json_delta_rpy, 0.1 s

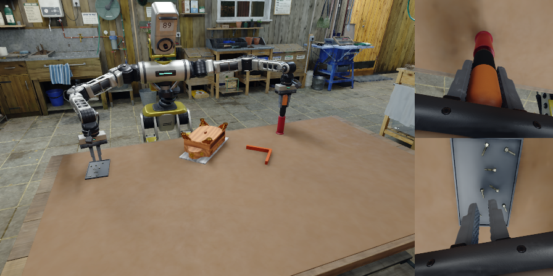R 490 -392 813, 0 0 -100, 23 -97 0, 15. L 395 618 935, 0 0 -100, 0 -100 0, 33. Base. Camera 1610 -195 1407, -86 25 -44, 29 96 0

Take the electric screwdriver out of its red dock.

{"right": {"position": {"x": -0.3, "y": 0.8, "z": -8.2}, "rotation": {"roll": 0.0, "pitch": 0.0, "yaw": -1.2}, "grip": 0.08}, "left": {"position": {"x": -0.6, "y": 0.3, "z": 9.8}, "grip": 0.00}}
